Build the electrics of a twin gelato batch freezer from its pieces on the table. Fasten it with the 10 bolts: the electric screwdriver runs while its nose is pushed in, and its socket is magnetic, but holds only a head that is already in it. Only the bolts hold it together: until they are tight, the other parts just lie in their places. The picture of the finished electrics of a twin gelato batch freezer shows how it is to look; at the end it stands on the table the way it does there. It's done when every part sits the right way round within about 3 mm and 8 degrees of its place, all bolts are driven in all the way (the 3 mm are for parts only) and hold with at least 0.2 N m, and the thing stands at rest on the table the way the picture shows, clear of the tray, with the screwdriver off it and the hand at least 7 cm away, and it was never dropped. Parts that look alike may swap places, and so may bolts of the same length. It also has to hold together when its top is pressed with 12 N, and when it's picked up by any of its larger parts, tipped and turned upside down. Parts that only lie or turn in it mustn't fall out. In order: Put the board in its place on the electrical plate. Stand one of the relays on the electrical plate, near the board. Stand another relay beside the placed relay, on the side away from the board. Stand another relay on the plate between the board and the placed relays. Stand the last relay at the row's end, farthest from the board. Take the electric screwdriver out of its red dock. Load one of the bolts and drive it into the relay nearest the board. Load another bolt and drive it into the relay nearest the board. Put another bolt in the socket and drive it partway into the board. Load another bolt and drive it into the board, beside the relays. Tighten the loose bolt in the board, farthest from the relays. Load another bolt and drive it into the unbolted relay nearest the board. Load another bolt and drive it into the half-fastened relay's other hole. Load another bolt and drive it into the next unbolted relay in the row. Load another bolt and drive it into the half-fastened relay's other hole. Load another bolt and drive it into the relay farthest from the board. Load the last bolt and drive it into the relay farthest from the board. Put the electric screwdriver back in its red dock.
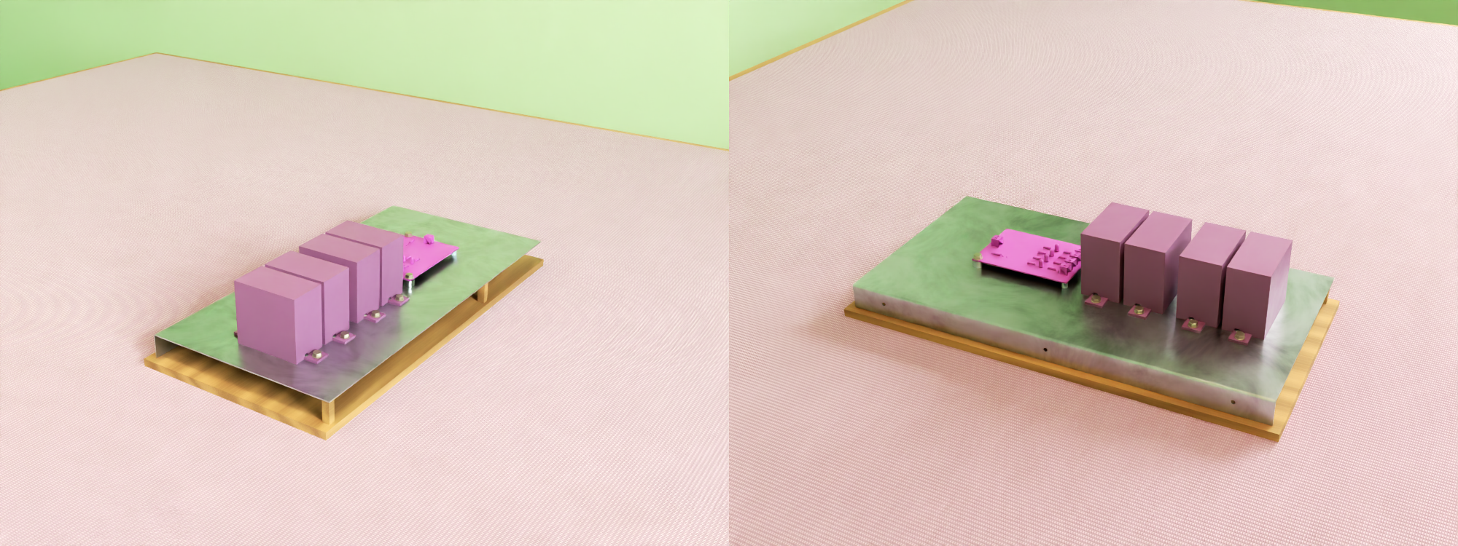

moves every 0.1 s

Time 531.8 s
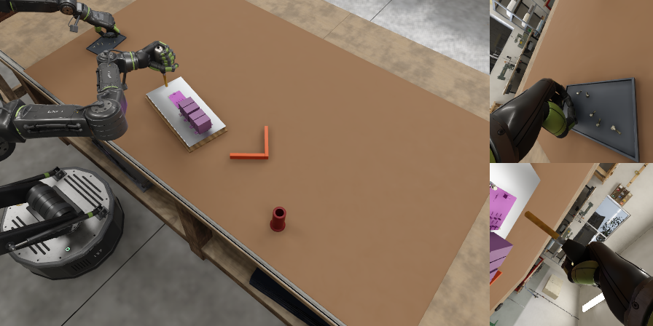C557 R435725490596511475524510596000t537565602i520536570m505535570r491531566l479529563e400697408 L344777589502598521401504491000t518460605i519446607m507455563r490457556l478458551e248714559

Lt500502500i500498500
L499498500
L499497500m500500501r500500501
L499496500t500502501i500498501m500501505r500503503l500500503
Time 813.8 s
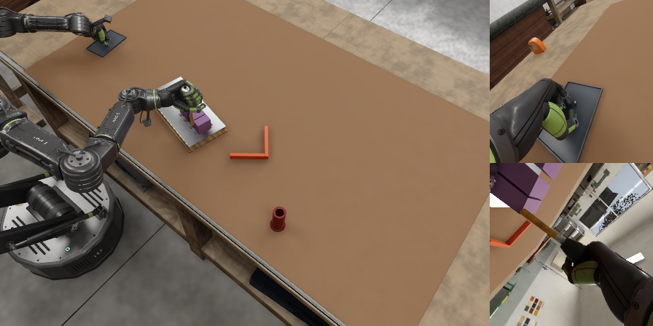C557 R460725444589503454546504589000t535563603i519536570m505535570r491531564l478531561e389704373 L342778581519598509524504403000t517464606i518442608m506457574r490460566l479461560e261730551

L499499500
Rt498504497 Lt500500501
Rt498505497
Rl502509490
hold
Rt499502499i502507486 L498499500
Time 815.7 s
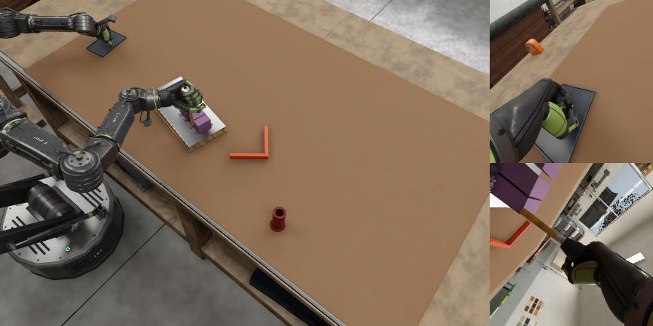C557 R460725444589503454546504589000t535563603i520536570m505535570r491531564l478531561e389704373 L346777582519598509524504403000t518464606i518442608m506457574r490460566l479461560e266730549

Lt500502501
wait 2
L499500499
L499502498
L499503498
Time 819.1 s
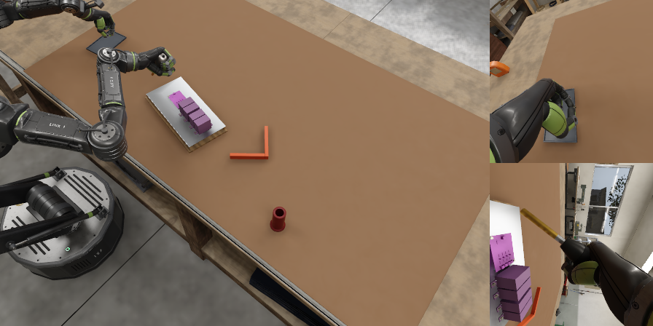C557 R431731488578558479538482591000t535563603i520536570m506535569r491531564l478531561e399710401 L353760570521595477475483405000t518460605i519448607m506455563r490457556l478458551e260722554

R470506542511497512500l501510491e502507532 L506482488492517494500
R470505541512497511500 L507481488492517494500
R470505541512497511500 L507481487493516493500
R471507540511496511500i501508486m500508488e498510531 L506483487493515493500
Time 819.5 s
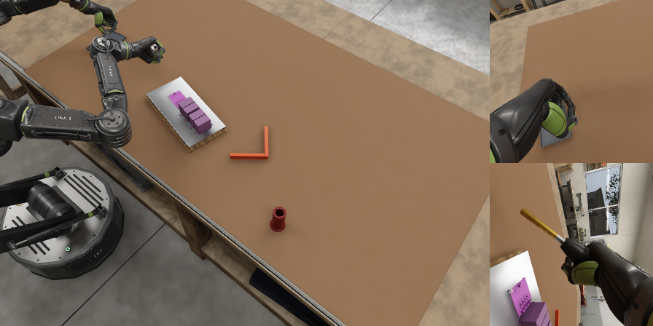C557 R418736506568573493538473588000t535563603i520536570m505535570r491531564l478531561e399714415 L356752564521590462450476417000t518460605i519448607m506455563r490457556l478458551e259721555

R471505540511497511500 L505484488493514493500
R470505540511497510500 L504487491494511495500
R470505541511497510500 L503490494496507496500i501504498
R472509536509497509500e491510528 L501495496498504497500
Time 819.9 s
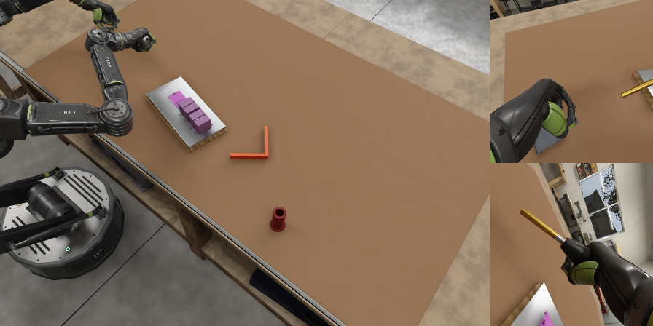C557 R406739525556583508539466585000t535563603i520536570m505535570r491531564l478531561e396719429 L359746560521585451435474428000t518461606i519448607m506455563r490457556l478458551e259722554

R474508530507498507500
R477508524506499505500l501509490 Lt500495497
R481509518504499504500
R486506512
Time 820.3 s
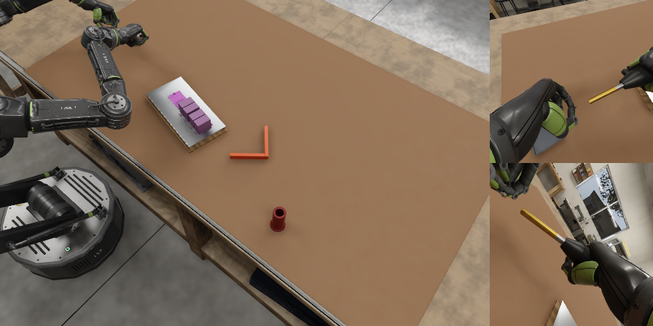C557 R396744536549586515541462583000t535563603i520536570m505535570r491531564l478531561e392723438 L359746560521584450434475429000t518460606i519448608m506455563r490457556l478458551e259722554

R490504507501499501500
R494502504
Li501505498
hold
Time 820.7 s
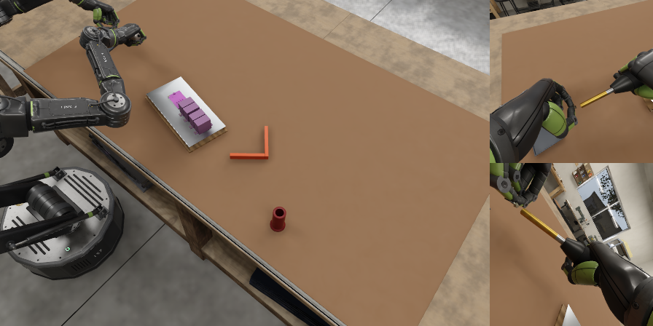C557 R393746539548586516540462583000t535563603i520536570m505535569r491531564l478531561e391725440 L359746560521584450434475429000t517460605i520448608m506455563r490457556l478458551e259722554

hold
L499498499
L499499499t502492496i501507495m500500501l500500501
L499498499t502487493i501512492r500500501
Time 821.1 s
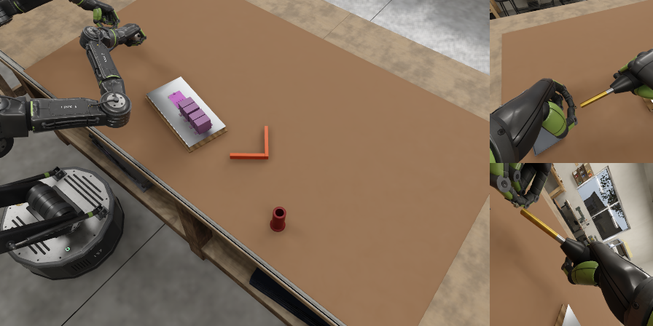C557 R393746539548586516540462583000t535563603i520536570m505535569r491531564l478531561e391725440 L359746560521584450434475429000t517460605i522448608m506455563r490457556l478458551e259722554

Lt503485491i501514490
L499499499t502486492r499500500
Rr499510491 Li502513491m500500499l500500499
Lr500500499
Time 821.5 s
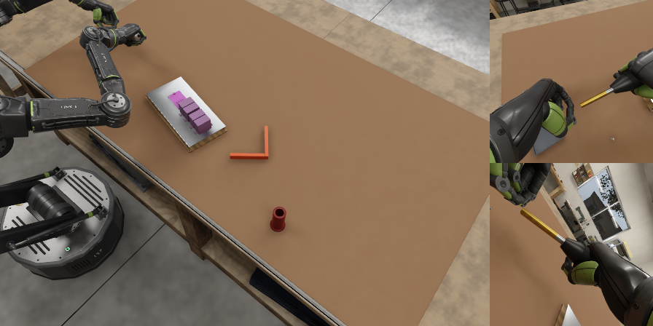C557 R393746539548586516540462583000t535563603i520536570m505535569r491531564l478531561e391725440 L359746559521584450434475429000t516458605i519450607m506455563r489457557l478458551e259722554

Lt504486491
hold
R501496497 Lt504488493i503510492m500500501r500500501l501501501
R505494493 Lt503496497i501502497m500500502r500503503l501501504
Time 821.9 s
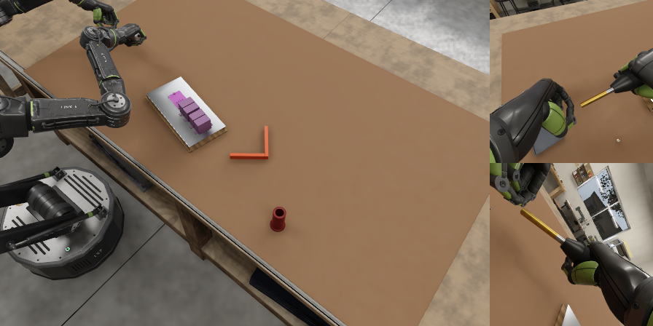C557 R393746538548586516540462583000t535563603i520536570m505535570r491531564l478531561e391725440 L359746560521584450434475429000t516458605i519450607m507455563r490457556l478458551e259722554

R514491487 Lt502504500i499494500m500501506r500502506l500501505
R522488481e510491478 Lt502506501i499492501m500501510l501502505
R529485476 Lr500500503l500501502
R531484474 Lm500500505r500500502l500500502
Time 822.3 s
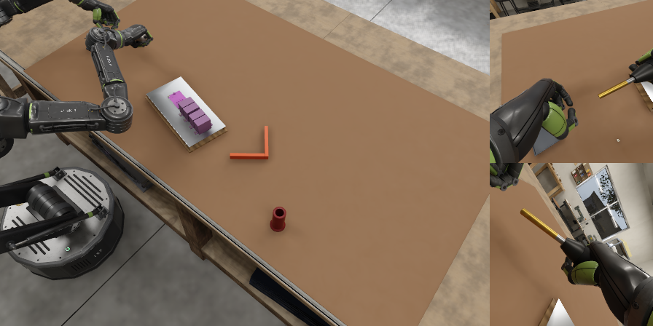C557 R403742531548586516540462583000t535563603i520536570m505535570r491531564l478531561e395721431 L359746559521584450434475429000t518463606i518442608m507456572r490459562l478461557e259722554

R532483472i500508487 Lr500500502l500500502
R533482472e508486468 Lr500500502
R531482473r499510490 Lr500500502
R528483476 Lr500500502l501500501
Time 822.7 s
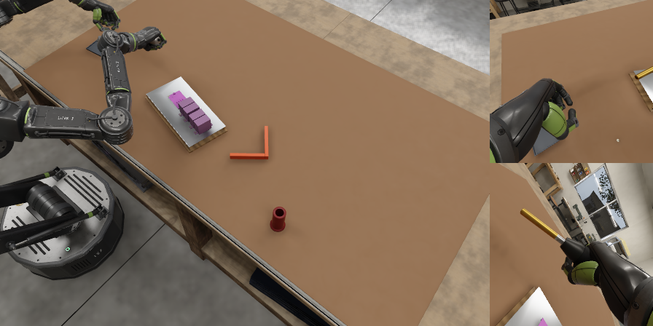C557 R417735520548586517540462583000t535563603i519536570m505535570r491531564l478531561e398716417 L359746559521584450434475429000t518464606i518441608m507456574r490460565l478461558e259722554

R521487481t499503498
R514491486i501507486 L499499500
R507494492t499504498
R501496497
